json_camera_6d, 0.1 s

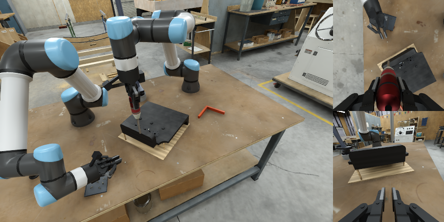R -235 228 762, 62 -18 76, 74 46 -49, 14. L -131 -39 668, 3 78 63, -46 -55 70, 37. Camera 724, -5 -78 -63
{"right": {"position": [-0.235, 0.228, 0.762], "rotation": [0.258, -0.868, -0.423, 0.737, 0.460, -0.495], "gripper": 0.014}, "left": {"position": [-0.131, -0.039, 0.668], "rotation": [-0.887, 0.312, -0.340, -0.460, -0.546, 0.700], "gripper": 0.037}}

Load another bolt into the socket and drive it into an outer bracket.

{"right": {"position": [-0.232, 0.226, 0.767], "rotation": [0.394, -0.866, -0.307, 0.695, 0.500, -0.517], "gripper": 0.014}, "left": {"position": [-0.091, -0.076, 0.674], "rotation": [-0.890, 0.314, -0.329, -0.453, -0.547, 0.704], "gripper": 0.027}}
